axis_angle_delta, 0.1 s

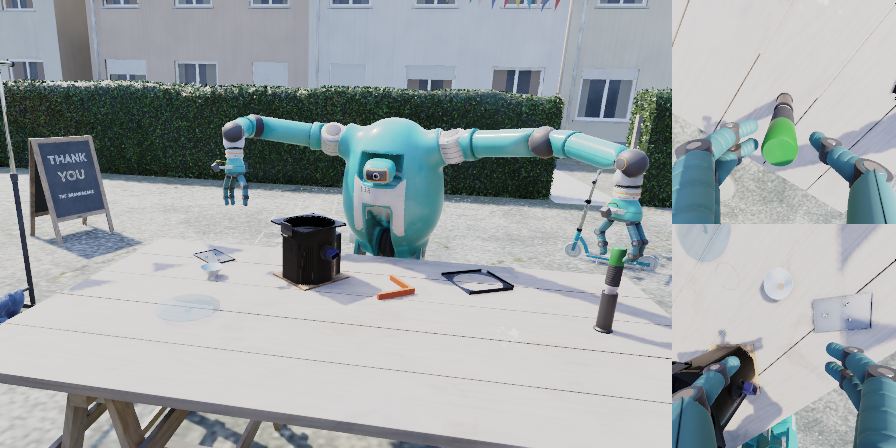R 435 -409 235, 13 13 -98, -43 -89 -17, 95, tips 0 -58 146, 12 54 147, -12 54 147. L 367 745 219, 1 2 -100, -67 -74 -2, 55, tips 0 37 146, 12 -36 146, -12 -36 147. Base. Camera 1729 554 587, -88 -40 -26, -42 91 3

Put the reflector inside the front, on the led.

right position: 2.7 -1.3 -4.3; rotation: 0.66 -0.51 -0.55 9.1; gripper: 8.0; thumb: 0.0 0.6 0.0; index: 0.0 -1.1 0.0; middle: 0.0 -1.1 0.0
left position: 0.1 -0.9 3.7; rotation: 0.00 0.00 1.00 1.5; gripper: 5.6; thumb: 0.0 0.0 0.0; index: 0.0 0.0 0.0; middle: 0.0 0.0 0.0
base: 0.0 0.0 0.0
